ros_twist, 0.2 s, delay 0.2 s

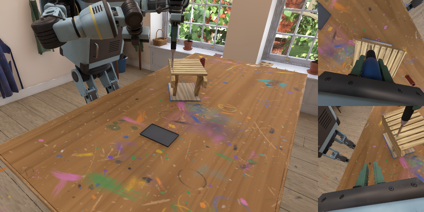R 446 -130 317, -31 54 -78, 87 50 0, 15. L 499 86 338, 0 -1 -100, -59 80 -1, 36. Base. Camera 1076 -859 563, -50 71 -50, 81 58 2

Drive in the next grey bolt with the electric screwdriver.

right_twist: {linear: {x: 0.000, y: 0.000, z: 0.000}, angular: {x: 0.00, y: 0.00, z: 0.00}}
right_gripper: {position: 0.015}
left_twist: {linear: {x: 0.000, y: 0.000, z: 0.000}, angular: {x: 0.00, y: 0.00, z: 0.00}}
left_gripper: {position: 0.000}
cmd_vel: {linear: {x: 0.000, y: 0.000}, angular: {z: 0.00}}
